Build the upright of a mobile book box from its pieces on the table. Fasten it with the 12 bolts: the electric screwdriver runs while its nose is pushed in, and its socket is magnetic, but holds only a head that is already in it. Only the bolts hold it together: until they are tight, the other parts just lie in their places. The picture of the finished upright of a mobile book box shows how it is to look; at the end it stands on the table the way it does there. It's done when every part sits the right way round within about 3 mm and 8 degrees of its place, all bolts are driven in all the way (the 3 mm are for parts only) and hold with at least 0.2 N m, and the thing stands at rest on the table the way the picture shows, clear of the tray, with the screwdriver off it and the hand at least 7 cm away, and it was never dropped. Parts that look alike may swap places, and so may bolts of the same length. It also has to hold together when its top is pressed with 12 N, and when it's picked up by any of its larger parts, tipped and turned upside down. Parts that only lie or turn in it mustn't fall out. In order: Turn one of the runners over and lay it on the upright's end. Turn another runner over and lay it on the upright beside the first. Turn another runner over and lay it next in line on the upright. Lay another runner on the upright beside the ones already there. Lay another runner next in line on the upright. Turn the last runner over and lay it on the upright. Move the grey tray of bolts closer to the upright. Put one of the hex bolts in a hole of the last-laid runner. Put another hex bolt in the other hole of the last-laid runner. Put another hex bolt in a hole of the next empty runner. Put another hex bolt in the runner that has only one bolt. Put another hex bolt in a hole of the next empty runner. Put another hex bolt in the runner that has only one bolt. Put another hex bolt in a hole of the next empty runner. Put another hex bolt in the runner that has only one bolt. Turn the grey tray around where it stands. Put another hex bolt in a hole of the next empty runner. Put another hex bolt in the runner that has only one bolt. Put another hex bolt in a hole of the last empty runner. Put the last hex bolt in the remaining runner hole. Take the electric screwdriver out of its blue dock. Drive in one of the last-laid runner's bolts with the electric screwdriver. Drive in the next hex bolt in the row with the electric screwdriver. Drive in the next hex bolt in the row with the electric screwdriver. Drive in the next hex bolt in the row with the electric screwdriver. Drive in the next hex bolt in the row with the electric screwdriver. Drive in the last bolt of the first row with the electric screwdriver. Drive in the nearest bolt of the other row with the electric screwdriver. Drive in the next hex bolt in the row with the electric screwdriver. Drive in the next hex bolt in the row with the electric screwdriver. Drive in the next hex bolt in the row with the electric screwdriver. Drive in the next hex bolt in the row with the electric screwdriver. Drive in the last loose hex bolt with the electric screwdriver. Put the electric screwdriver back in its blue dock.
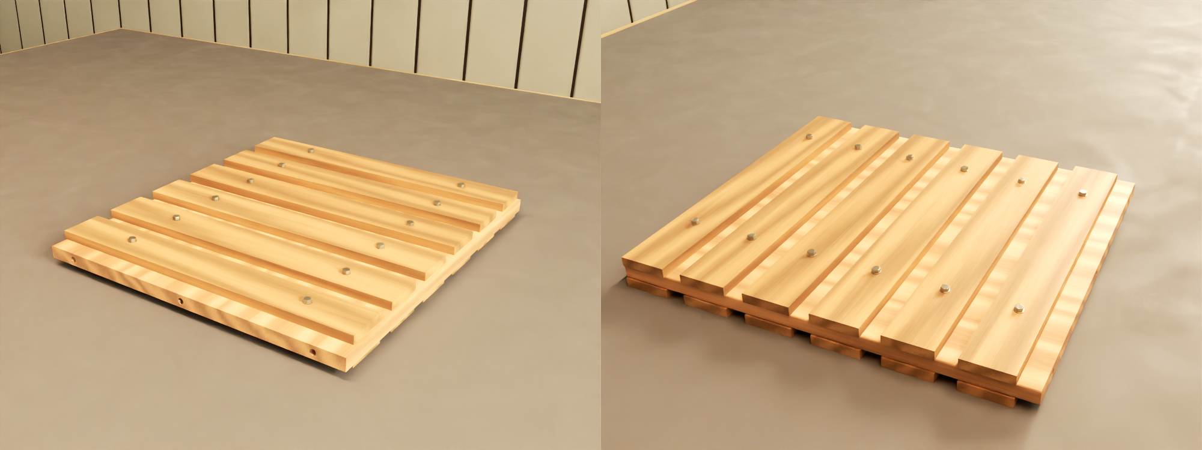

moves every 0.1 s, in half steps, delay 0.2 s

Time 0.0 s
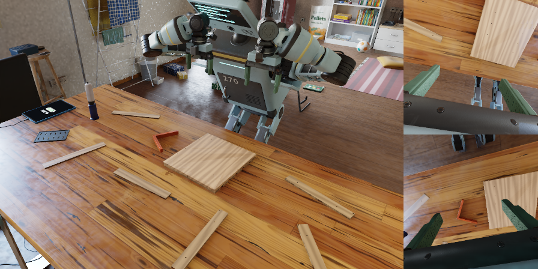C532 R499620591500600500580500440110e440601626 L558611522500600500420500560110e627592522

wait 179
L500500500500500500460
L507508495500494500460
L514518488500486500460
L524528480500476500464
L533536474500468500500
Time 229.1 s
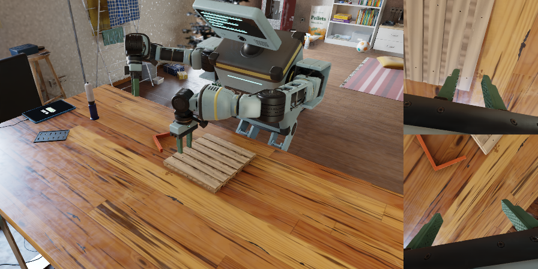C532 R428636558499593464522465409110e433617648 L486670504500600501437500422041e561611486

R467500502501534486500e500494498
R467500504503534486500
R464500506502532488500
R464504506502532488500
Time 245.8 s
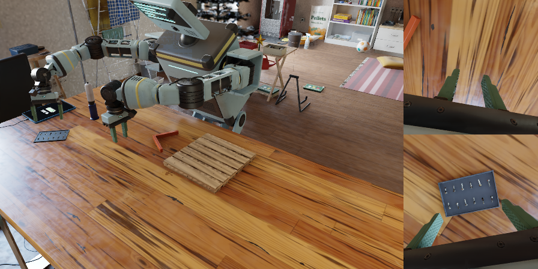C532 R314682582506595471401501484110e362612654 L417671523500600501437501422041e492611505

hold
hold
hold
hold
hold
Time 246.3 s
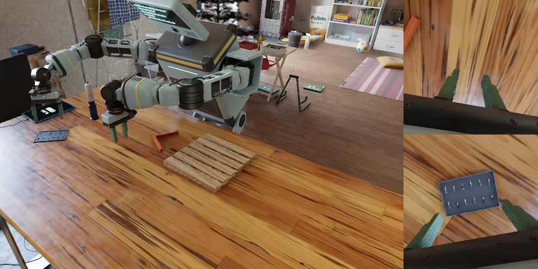C532 R314681582505595470401500483110e362610653 L417670523500600501437500422041e492610505

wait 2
R500500500500496502500
R500502498501490504500
R501502496503482505500
R501504494505474507500
R501504494504470509500
R503504494506468511500
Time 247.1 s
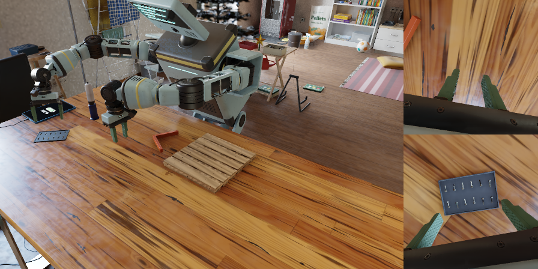C532 R314681581505596472404498474110e362611652 L417670523500600500437500422041e492610505

R503504494506466511500
R503504494504466509500
R501504494505466507500
R501504492507466507500
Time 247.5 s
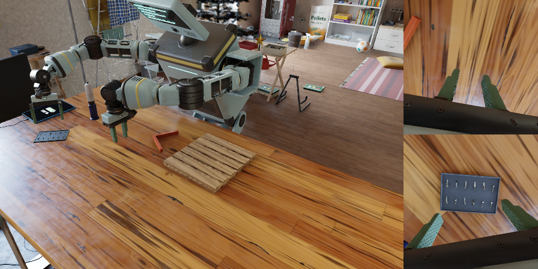C532 R315682580504597477413492451110e361611649 L417670523500600500437500422041e492610505

R501504492506466509500
R503504494505466507500
R503504494505466507500
R501504494507466507500e499494482
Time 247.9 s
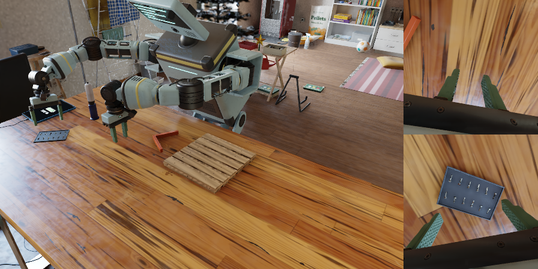C532 R315683579504598482430490430110e361611645 L417670523500600501437500422041e492610505

R501504492507466507500
R501502494505466505500
R501500492505466505500
R503506494507466505500
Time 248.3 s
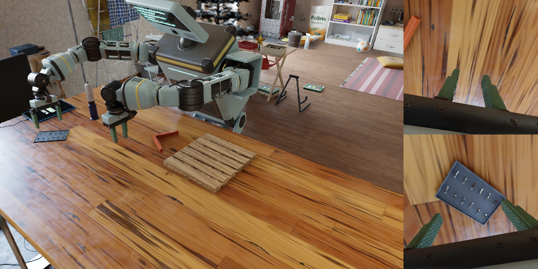C532 R315684577503599487451490413110e361611642 L417670523500600501437500422041e492611505

R503506494505466505500
R501506494506466503500
R501504494507466503500
R503504494507466503500
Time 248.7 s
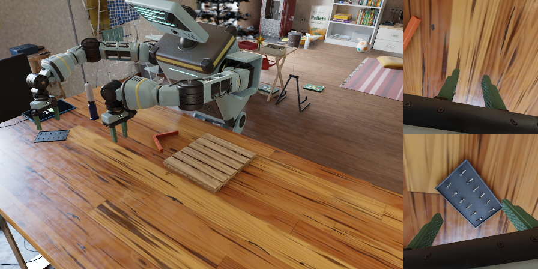C532 R316685576502600492475493403110e361612638 L417670523500600501437500422041e492611505

R503504494506466503500
R501504494506466503500
R501502494506470501500
R501502496504478501500
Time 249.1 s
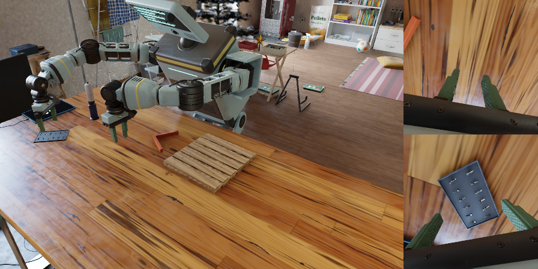C532 R316686575501600497501497400110e362612635 L417670523500600500437500422041e492611505

R500502498502488500500
R500502500500494500500
R500500500500498500500
hold
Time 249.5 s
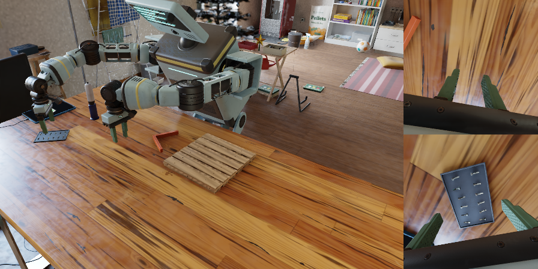C532 R316686574501600500516500401110e362613633 L417670523500600500437500422041e492611505

hold
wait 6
R500510500
R500528500
R500542500
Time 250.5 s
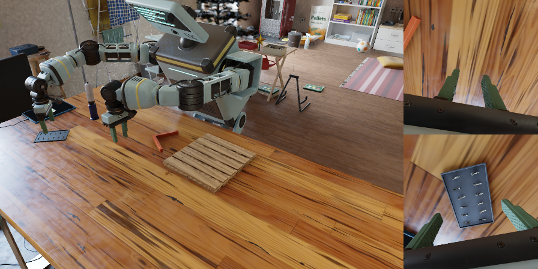C532 R316686574501600500516500401110e362613633 L417670523500600501437500422041e492611505

R500546500500502502500
R500542500
R502532502
R500524502
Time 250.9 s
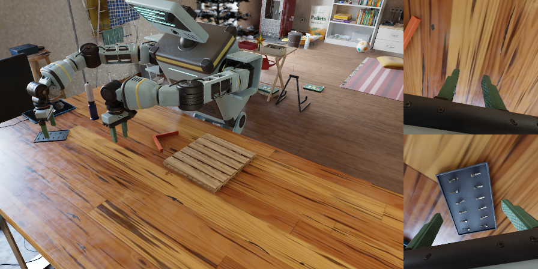C532 R316695574500600500515500401110e362617632 L417670523500600501437500422041e492611505

R500516500
R500510498
R500504500
hold
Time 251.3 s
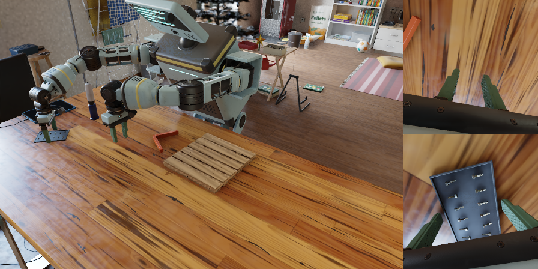C532 R316700574500600500515500401110e362619631 L417670523500600500437500422041e492611505

hold
hold
R500500500500500500460
R500500500500500500460
R500500500500500500460
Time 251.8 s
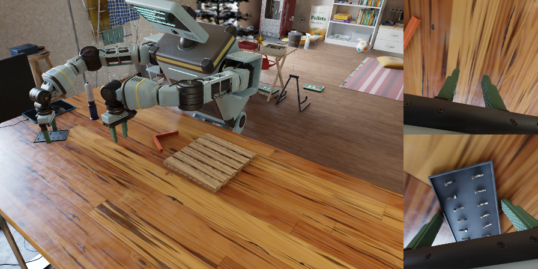C532 R316700574500600500515500401103e362619631 L417670523500600501437500422041e492611505

R500500500500500500490
R500500500500500500490
R500500500500500500490
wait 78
R500486500 L518494493
R500468498 L537484485
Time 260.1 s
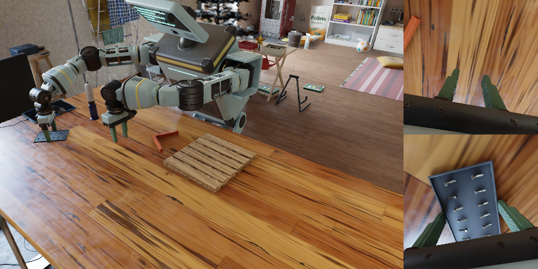C532 R316700574500600500515500401096e362619631 L417670523500600501437500422041e492611505

R500446498500500500500 L564472475
R503430496 L583466471
R500436500 L592462464
R500448498 L592460464
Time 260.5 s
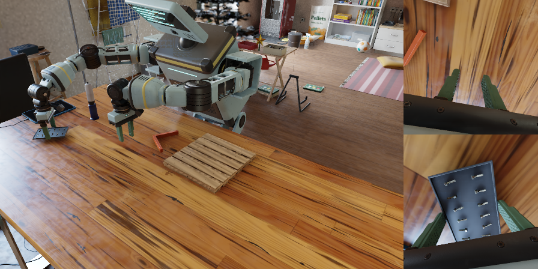C532 R316692574500600500515500401096e362615633 L429665518500600500437500422041e504608497

R500468500 L593460462
L594460465
L596462465e595478479
Re501494496 L596460465
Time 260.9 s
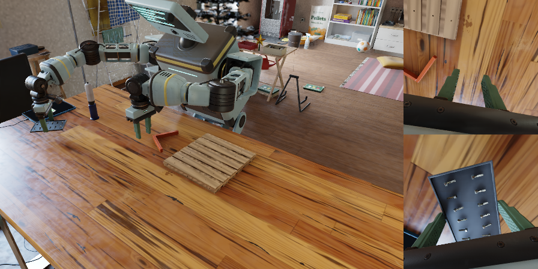C532 R316685574500600500515500401096e362613634 L449657511499600500437500422041e524604489

L596462465e598486490
L594460463
L598466464
L594456465
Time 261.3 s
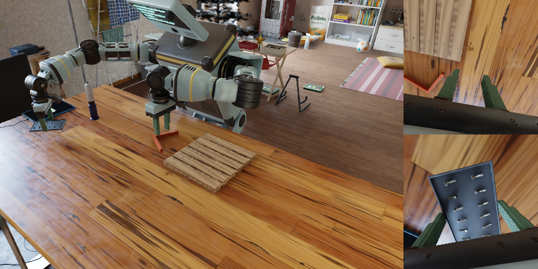C532 R317686574500600500515500401096e362613634 L470649503500600501437500422041e546601487

L592460466
L586464465
L570470473
L555478480
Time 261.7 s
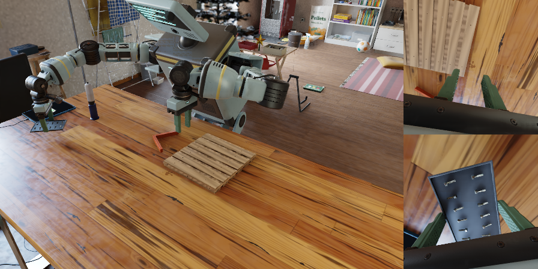C532 R316685574500600500515500401096e362613634 L490640495499600501437500422041e565601489

L532486490
L511494496
hold
L500500500
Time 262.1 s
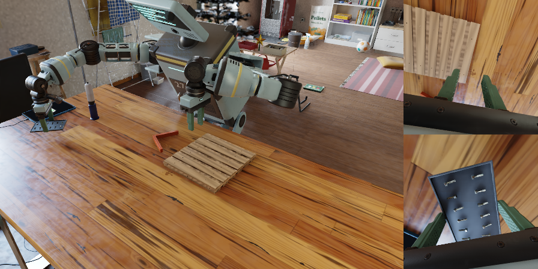C532 R316685574500600500515500401096e362613634 L497637493500600501437500422041e572601491

hold
B500501500
B498503500
B496507500
B494510500
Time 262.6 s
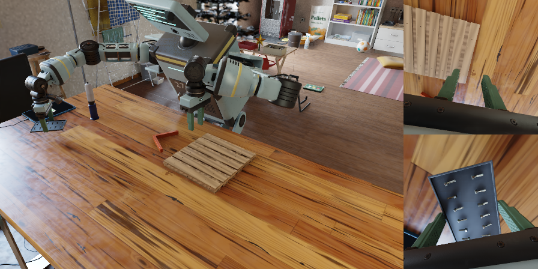C532 R317686574500600500515500401096e362613634 L497637492500600501437501422041e572601491

B493514500
B491517500
B489520500
B487523500
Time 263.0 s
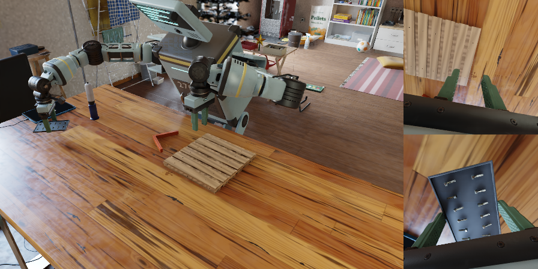C532 R322686573500600500515500401096e369613633 L503637492500600501437501422041e579601490

B486526500
B485528500
B483531500
B482533500
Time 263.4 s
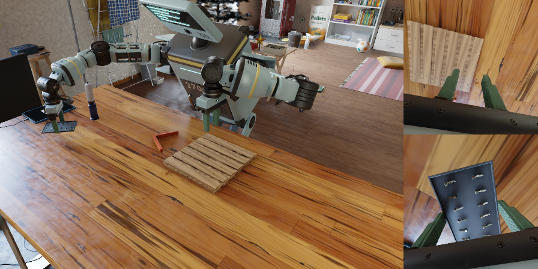C532 R334686572500600500515500401096e381613631 L514637490500600501437501422041e591601488

B481535500
B481536500
B480537500
B479538500
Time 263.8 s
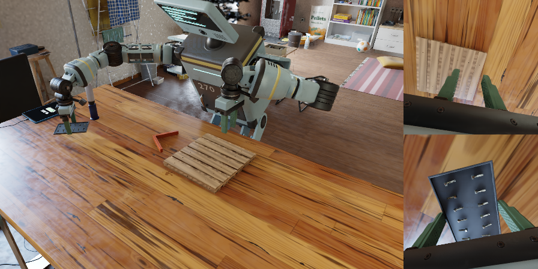C532 R350685569500600500515500401096e398613629 L531637488500600501437501422041e608601486

B479538500
B479539500
B479539500
B479538500
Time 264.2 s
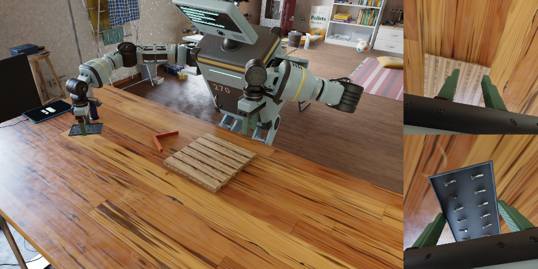C532 R369685567500600500515500401096e417613626 L550637485500600501437500422041e627601483

B479538500
B480537500
B481535501
B482533501
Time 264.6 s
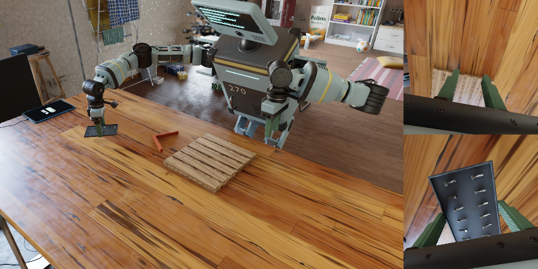C532 R388685564500600500515500401096e436613623 L569637482500600501437500422041e646601480

B483531500
B484530499
B485528500
B487524500
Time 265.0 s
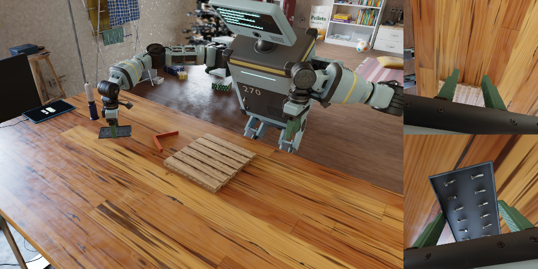C532 R404686561500600500515500401096e451613621 L585637480500600501437501422041e661601478

B488521500
B490518500
B492515500
B493512500
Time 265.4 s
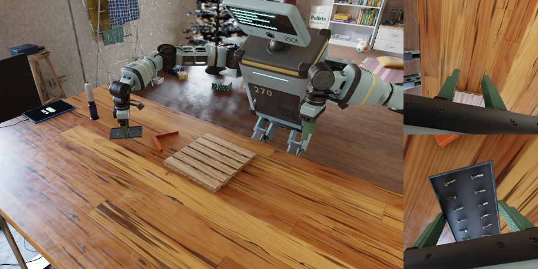C532 R416686560500600500515500401096e462613619 L596637478500600501437501422041e672601477

B495509500
B497505500
R500494500
hold
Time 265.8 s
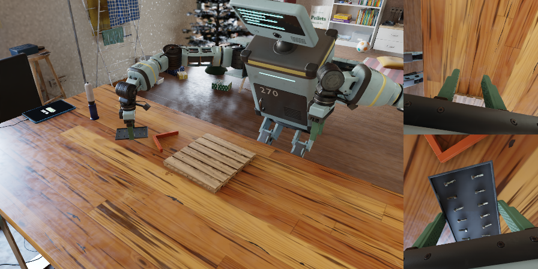C532 R421685559500600500515500401096e467613619 L602637478500600501437500422041e677601476

hold
hold
hold
hold
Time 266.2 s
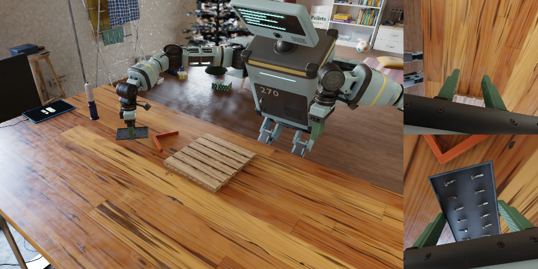C532 R421686559500600500515500401096e467612619 L602637478500600501437501422041e677601476

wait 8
R502494502
R511494518500496500500
R523494539500490500500
R534494559500484500500
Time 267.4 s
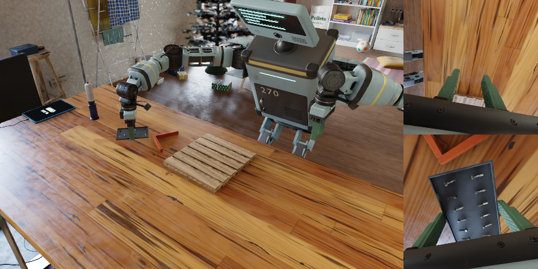C532 R422686559500600500516500401096e466612621 L602637478500600501437501422041e677601476

R540494569500482500500
R543496573500482500500
R543498573500482498500
R545498574500480498500
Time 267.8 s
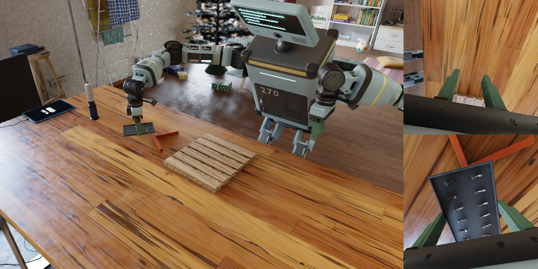C532 R429686572500600500527500404096e467611640 L602637478500600501437501422041e677601476

R544496571500480500500
R541496573500482500500
R541498573500482498500
R541498575500480498500
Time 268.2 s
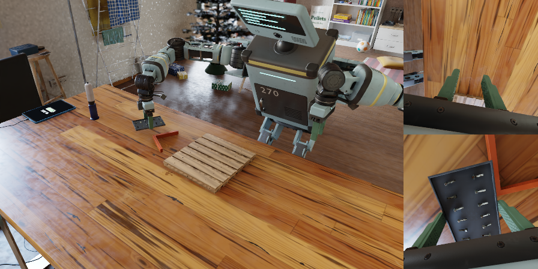C532 R438686588500600500541500409096e471614659 L602637478500600501437501422041e677601476

R543496573500480500500
R543496573500482500500
R543496573500482500500
R537498562500484498500e546524559
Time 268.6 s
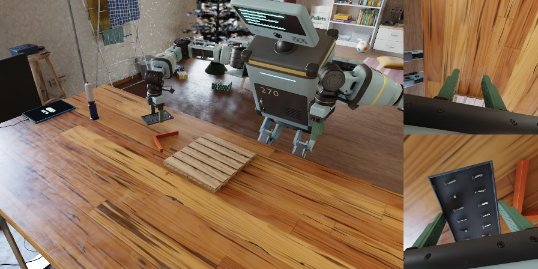C532 R447687604500600500554500416096e480618676 L602637478500600501437501422041e677601476

R528496546500488498500
R516496525
hold
hold
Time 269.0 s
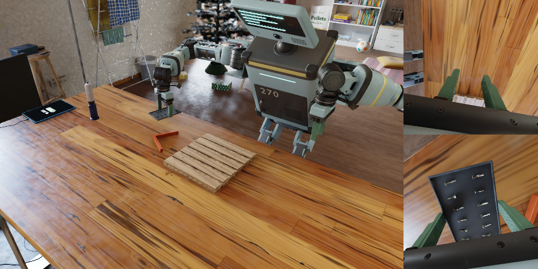C532 R454687617501600500563499422096e488621686 L602637478500600501437500422041e677602476

R500494498
hold
R502504500
R500522500500500502500
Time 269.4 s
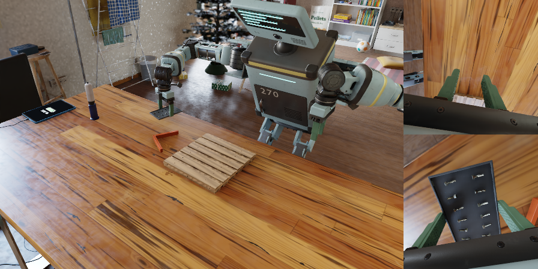C532 R454688617501600500563499422096e488621685 L602637478500600501437500422041e677602476

R500536500
R500542500
R500534500
R500518500502500500500
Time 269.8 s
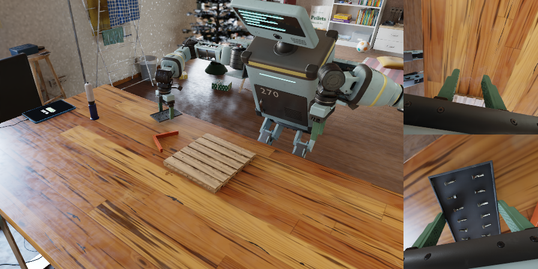C532 R454696617500600500563500422096e487621684 L602637478500600501437500422041e677602476

R500506498
R500504498
R500504500
R500502500
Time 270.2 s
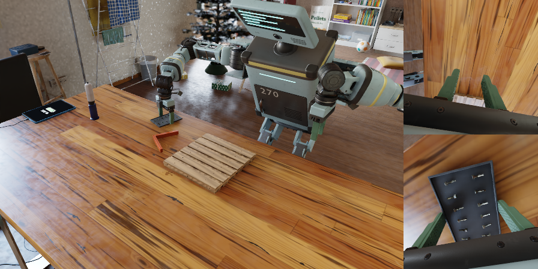C532 R454699617500600500563500422096e485621683 L602637478500600501437500422041e677602476

R500500500
hold
hold
hold
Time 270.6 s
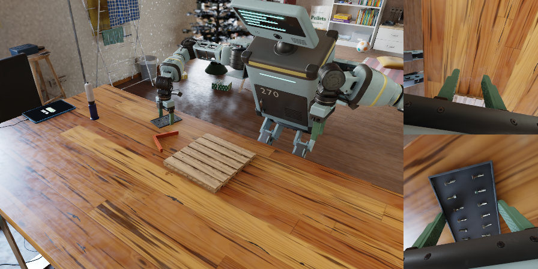C532 R454700617500600500563500422096e485621683 L602637478500600501437500422041e677602476

hold
R500506500500500500514
hold
hold
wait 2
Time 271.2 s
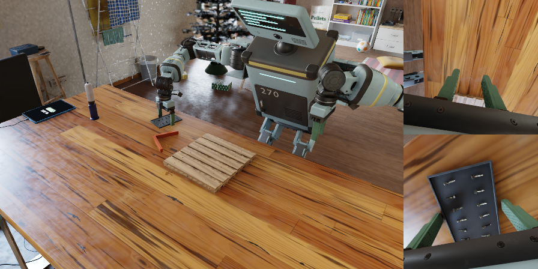C532 R454700616500600500563500422109e485621682 L602637478500600501437500422041e677602476

hold
hold
R502504502
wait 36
R502500502
R502480502
R500454500500500500460
R502440500501506496460
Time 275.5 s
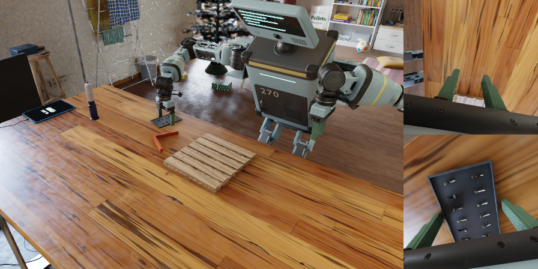C532 R454700617500600500563500422110e486621683 L602637478500600501437500422041e677602476

R503440505500512492460
R503458507499520486460e505506505
R504480509500526480460
R509494508502530476473
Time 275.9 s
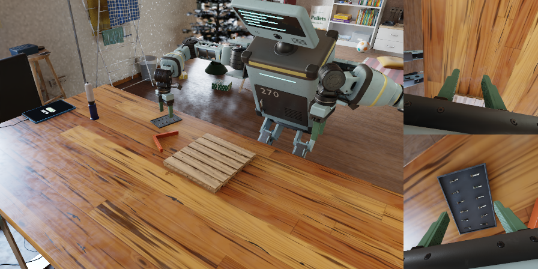C532 R455688617504600499558497418069e488621685 L602637478500600501437500422041e677602476

R509496506504530476500
R507498505504528478500
R507498503502530478500
R508498500500530478500
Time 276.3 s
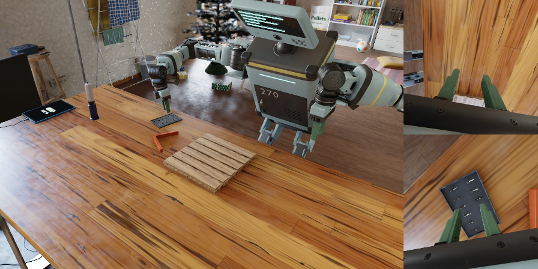C532 R456686619521598499538491408034e486621684 L602637478500600501437500422041e676602476

R507496495498530479500
R505496493500530480500
R503496493500530478500
R501498492500530478500
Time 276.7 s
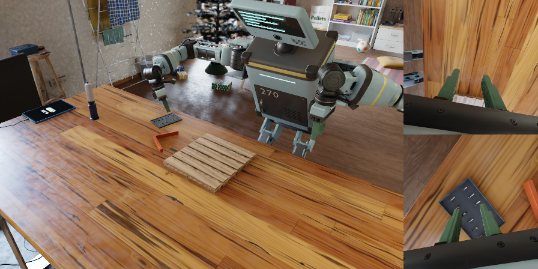C532 R458685618537593491511486402034e485620682 L602637478500600501437500422041e676602476

R500498490500530478500
R500496488498530479500
R499496486498530479500
R496496487498530479500
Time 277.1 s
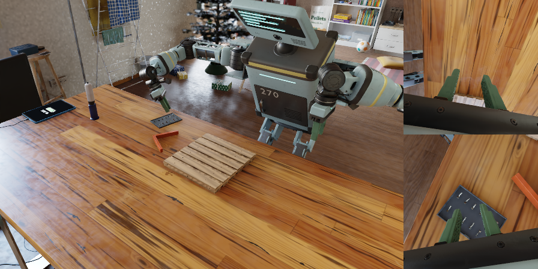C532 R458684616548586483489486402034e484620680 L602637478500600501437500422041e676602476

R495494485498530479500
R493494482496530479500
R491496482496528479500
R488496486496530479500
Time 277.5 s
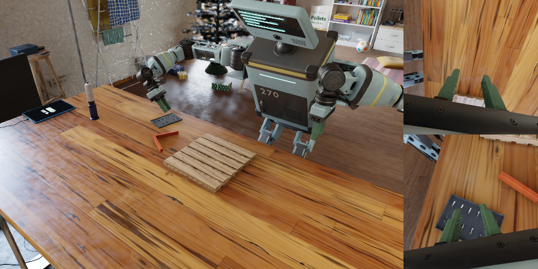C532 R457683613555578469465488407034e482620679 L602637478500600501437500422041e676602476

R485496485496530479500
R485496485496530479500
R486500485493530480500
R486512487495526481500
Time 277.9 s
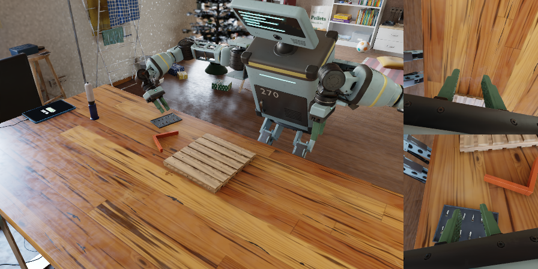C532 R454682609558567454443493418034e481620677 L602637478500600501437500422041e676602476

R486524489497520483500
R489536492498512491500
R496542497
R500528500
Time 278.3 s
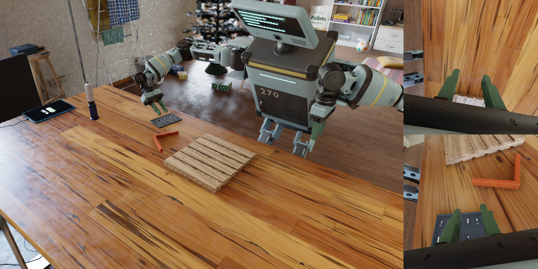C532 R451686607557558442429499429034e479621674 L602637478500600501437500422041e676602476

hold
hold
hold
hold
